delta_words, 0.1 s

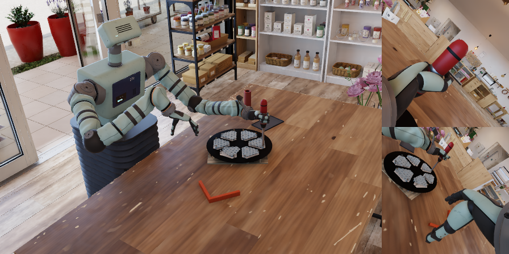R -81 791 1395, 0 100 0, 100 0 -3, 81, tips 13 -11 103, 18 87 105, 3 89 105. L 267 819 1495, 6 -1 -100, -99 -9 -6, 0, tips 30 -53 86, 17 -31 58, 5 -30 57. Base. Camera 1007, -3 48 88, 100 7 0

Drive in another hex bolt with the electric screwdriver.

R left 1 up 1 away 1 tipaway 0t500500500i500501499m500500500 L left 2 up 10 tipaway 0t499498499i501492489m500492491 B500500500
